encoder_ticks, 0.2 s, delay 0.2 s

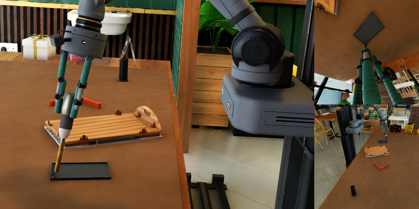R joints -70 89 35 94 5 54 39, 541 77 168, 18 19 -97, -98 -8 -19, 37. Torso joints 739. Base. Camera 337 1227 528, -1 -96 -28, -100 -1 6
1251,3056,2442,3121,2101,2663,2492,37,739,0,0,2048

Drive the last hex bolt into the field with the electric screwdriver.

1248,3264,2488,3201,2371,2688,2080,20,739,0,0,2048
